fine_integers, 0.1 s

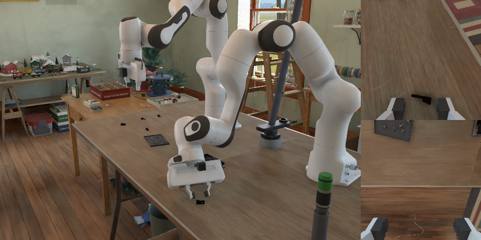R 584 -259 325, 0 0 -100, 0 100 0, 80. L 585 250 32, 21 67 -71, 96 -30 0, 38. Camera 1202 1146 635, -50 -82 -30, -85 52 -2
58449,-25888,32472,-44,31406,-49,8000,58481,24969,3211,-20502,-15097,-8472,3808

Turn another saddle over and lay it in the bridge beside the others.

58455,-25856,32477,-46,31406,-49,8000,58415,25122,3211,-20741,-14860,-8571,3808
